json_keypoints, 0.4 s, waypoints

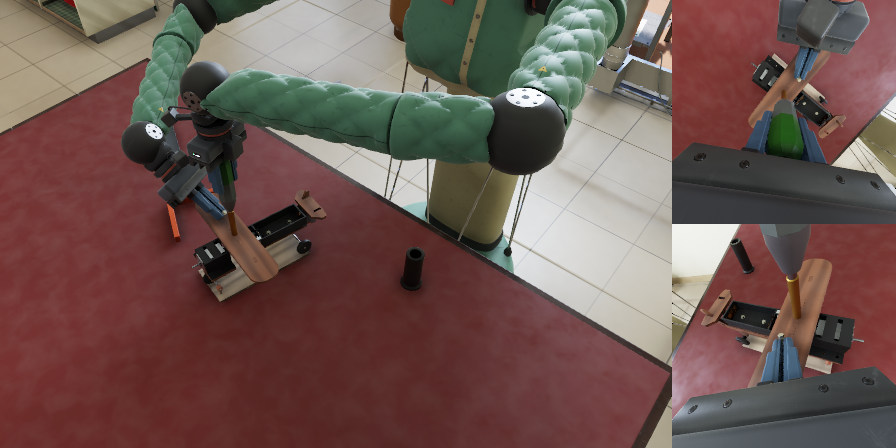R 767 -166 140, -20 74 -64, 97 26 0, 3. L 778 -106 279, 0 1 -100, -98 -21 0, 34. Camera 1254 583 1057, -51 -44 -74, -65 76 0
{"right": {"points": [790.3, -255.0, 216.5, 755.6, -169.0, 139.5, 777.5, -163.2, 139.5]}, "left": {"points": [777.6, -107.1, 399.1, 751.7, -111.7, 279.0, 804.1, -100.6, 279.2]}}

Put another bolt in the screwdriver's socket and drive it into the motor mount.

{"right": {"points": [790.8, -255.2, 214.7, 757.3, -168.9, 137.8, 776.7, -163.7, 137.8]}, "left": {"points": [778.3, -107.1, 400.2, 759.2, -110.5, 280.2, 798.4, -102.3, 280.3]}}
